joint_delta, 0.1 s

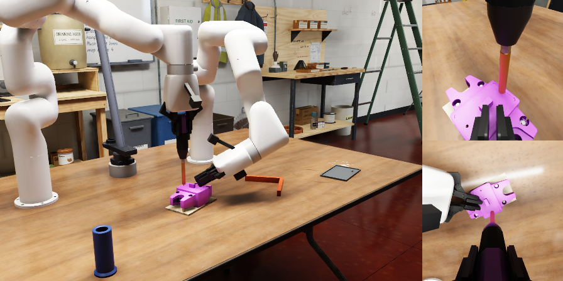R joints 41 -1 6 117 1 65 58, 374 10 239, -1 0 -100, -19 -98 0, 32. L joints 15 28 -2 121 62 76 -150, 415 56 77, -45 -76 -46, -86 51 -1, 8. Camera 1303 -649 472, -75 62 -24, 64 77 -2

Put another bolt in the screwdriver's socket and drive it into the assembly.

R500503500505500496500468 L503504499504501490499501
